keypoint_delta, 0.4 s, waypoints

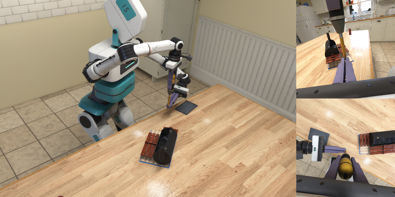R 184 819 1391, 0 100 0, -48 0 -88, 36. L 187 977 1402, -46 29 -84, -88 0 48, 3. Base. Camera 1094, 3 55 83, 100 -6 0

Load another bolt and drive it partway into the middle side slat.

R501504500496499492506499509 L500527502492444492500444488 B500500500
